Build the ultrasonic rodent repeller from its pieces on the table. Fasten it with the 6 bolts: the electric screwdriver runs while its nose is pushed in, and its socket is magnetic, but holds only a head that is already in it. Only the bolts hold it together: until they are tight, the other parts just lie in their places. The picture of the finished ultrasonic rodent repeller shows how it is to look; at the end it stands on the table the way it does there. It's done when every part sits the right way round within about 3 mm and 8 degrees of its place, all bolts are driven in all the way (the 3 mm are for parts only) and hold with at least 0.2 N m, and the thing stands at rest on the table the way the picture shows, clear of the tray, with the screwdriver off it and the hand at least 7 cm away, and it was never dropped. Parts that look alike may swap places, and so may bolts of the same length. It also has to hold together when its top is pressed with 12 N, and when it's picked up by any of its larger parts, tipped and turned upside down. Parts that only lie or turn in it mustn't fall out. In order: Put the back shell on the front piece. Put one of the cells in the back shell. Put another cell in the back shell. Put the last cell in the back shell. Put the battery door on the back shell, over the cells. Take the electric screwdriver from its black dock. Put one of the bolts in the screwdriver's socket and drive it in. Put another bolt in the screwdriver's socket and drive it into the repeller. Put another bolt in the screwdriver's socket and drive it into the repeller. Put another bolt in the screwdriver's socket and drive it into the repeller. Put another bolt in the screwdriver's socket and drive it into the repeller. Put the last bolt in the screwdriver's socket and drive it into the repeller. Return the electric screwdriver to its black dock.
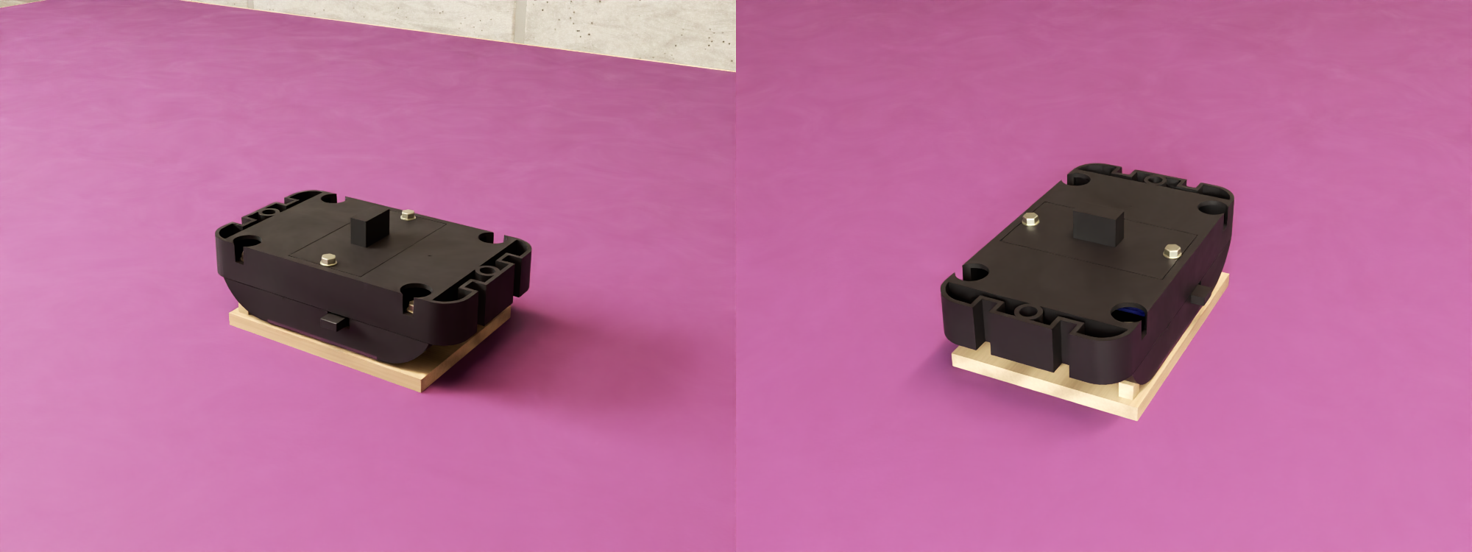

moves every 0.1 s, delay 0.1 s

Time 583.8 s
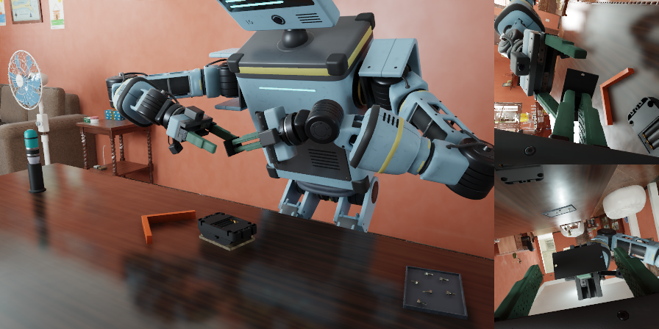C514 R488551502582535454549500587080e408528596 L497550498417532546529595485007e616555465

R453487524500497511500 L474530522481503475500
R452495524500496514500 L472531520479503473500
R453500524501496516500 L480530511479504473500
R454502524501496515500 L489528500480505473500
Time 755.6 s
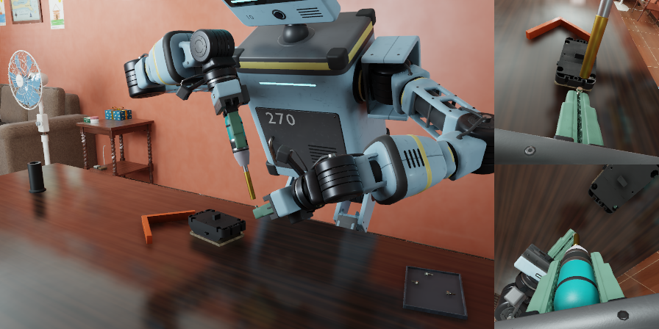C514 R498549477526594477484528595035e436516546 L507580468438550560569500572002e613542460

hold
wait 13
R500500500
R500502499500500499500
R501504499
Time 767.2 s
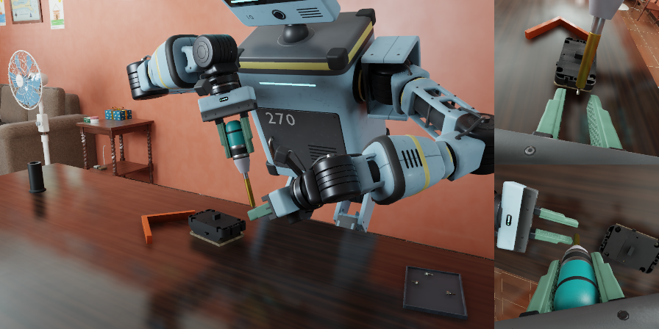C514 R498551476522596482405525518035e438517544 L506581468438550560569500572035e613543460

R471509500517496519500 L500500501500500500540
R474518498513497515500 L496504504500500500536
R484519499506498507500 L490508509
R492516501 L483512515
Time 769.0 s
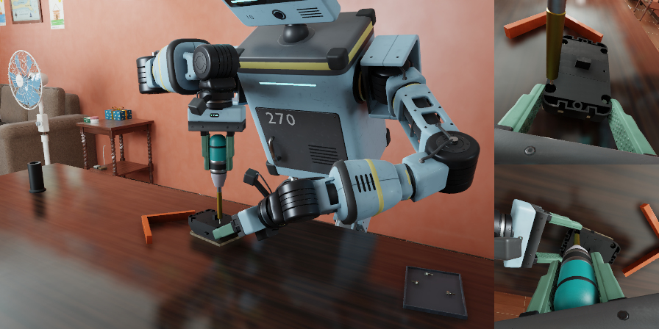C514 R487560476500600502401500515035e445514539 L492595482437550560569500572075e601552462

hold
hold
hold
hold
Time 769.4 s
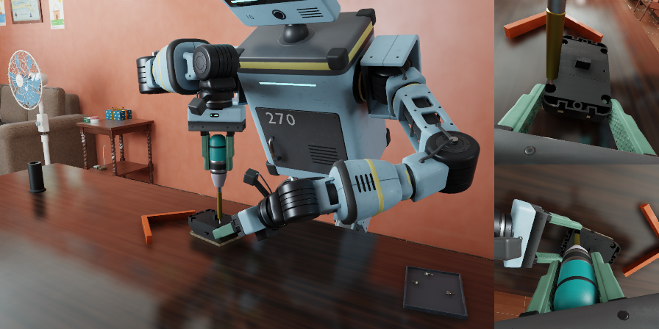C514 R487560476500600502401500515035e445514539 L492595482437550560569500572075e601552462

hold
hold
hold
hold
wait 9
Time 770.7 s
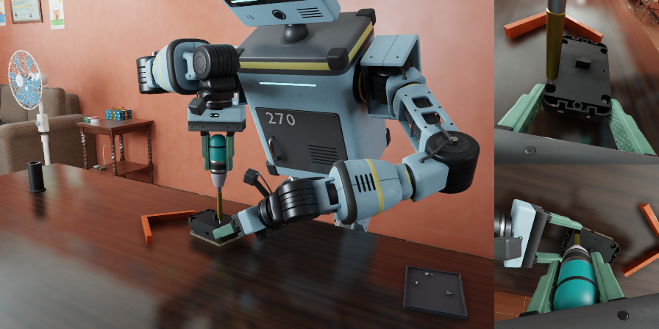C514 R487560476500600502401500515035e445514539 L492595482437550560569500572075e601552462

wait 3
R499500500
R499502500
R499503500
R500503500
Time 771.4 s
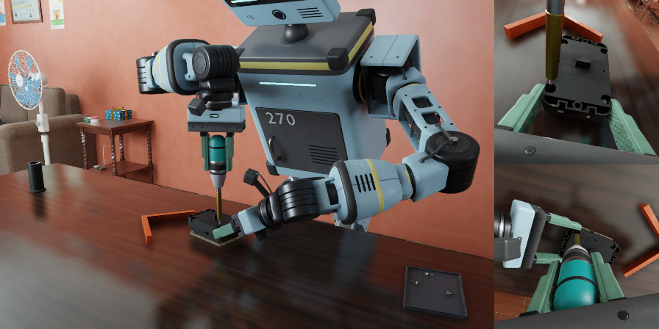C514 R486560476500600502401500515035e444514539 L492595482437550560569500572075e601552462

R500503500
R500503500
R500503500
R499504500
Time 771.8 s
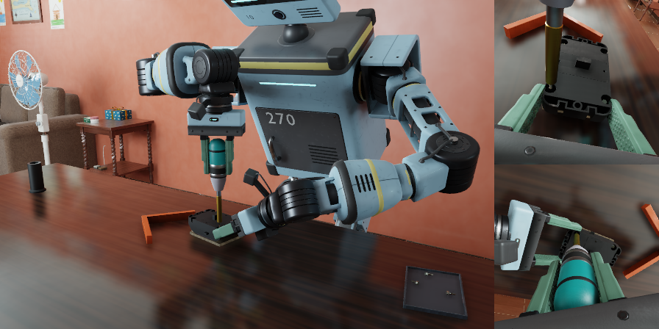C514 R486562476500600502401500515035e444515539 L492595482437550560569500572075e601552462

R499504500
R500503500
R501502500
R501502500
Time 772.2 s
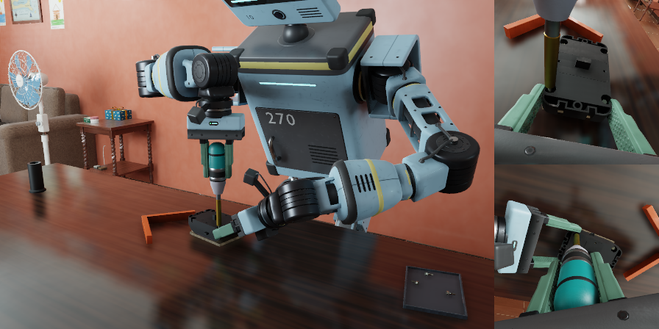C514 R486564476500600502401500515035e444516540 L492595482437550560569500572075e601552462

R500502500
R500502500
R500503500
R500503501
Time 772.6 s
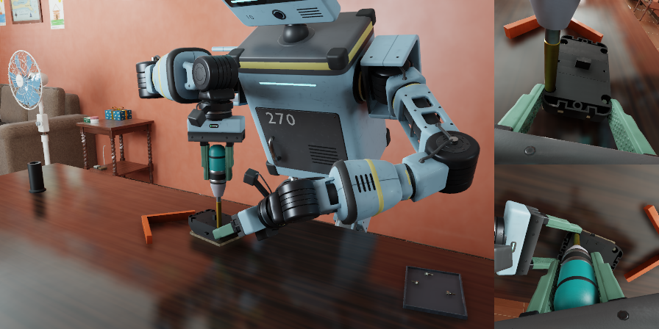C514 R486565476500600502401500515035e444517539 L492595482437550560569500572075e601552462

R500503501
R500502500
R500499500
hold
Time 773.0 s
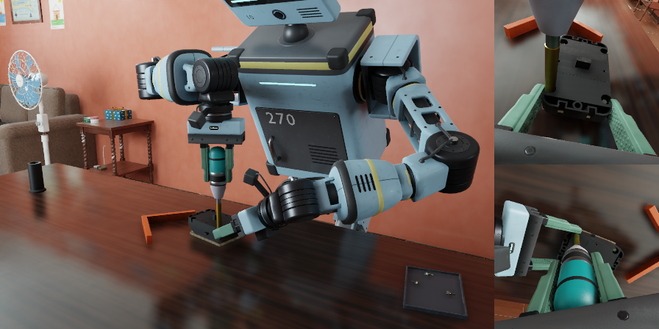C514 R486566476500600502401500515035e444517540 L492595482437550560569500572075e601552462

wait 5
R501500500
R501503500
R501505500
R500506500
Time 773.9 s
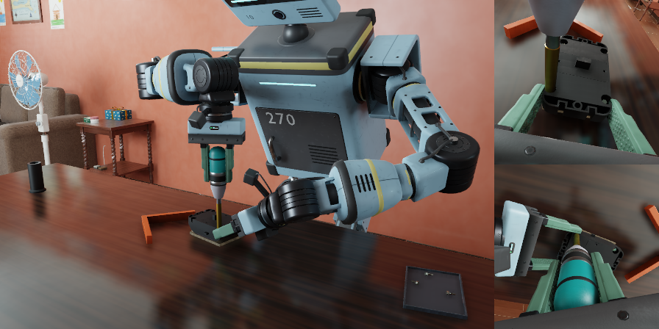C514 R486566476500600502401500515035e444517539 L492595482437550560569500572075e601552462

R500505500
hold
hold
R500505500
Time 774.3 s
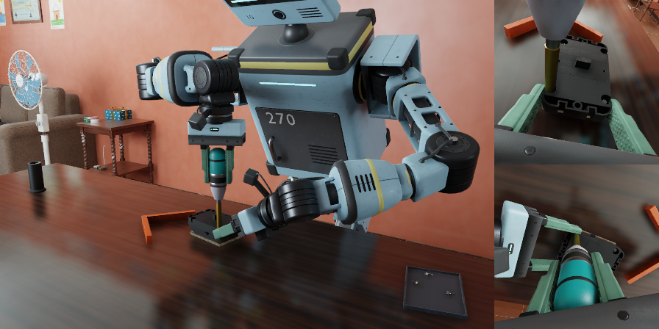C514 R486567476500600502401500515035e444517539 L492595482437550560569500572075e601552462

hold
hold
hold
R500505500
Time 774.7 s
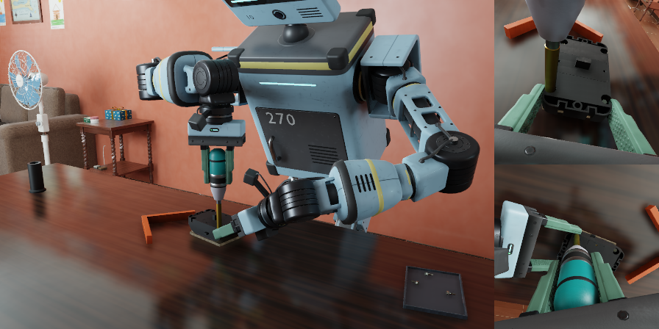C514 R486567476500600502401500515035e444518539 L492595482437550560569500572075e601552462

hold
hold
R500505500
hold
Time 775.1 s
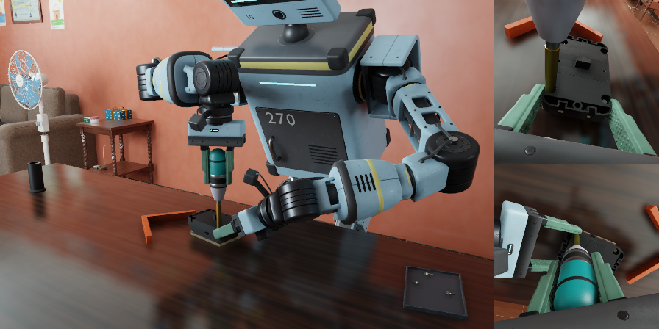C514 R486567476500600502401500515035e444518539 L492595482437550560569500572075e601552462

hold
hold
R500505500
hold
